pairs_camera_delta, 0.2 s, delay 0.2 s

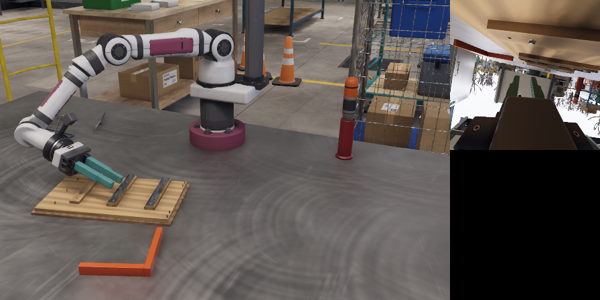R -251 68 1040, 86 45 -23, 38 -26 89, 24. Camera 1318, -1 -91 -41

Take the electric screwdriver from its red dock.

position x=+67 y=-59 z=+4 rotation rx=-17.1 ry=-16.9 rz=+5.6 grip=+38
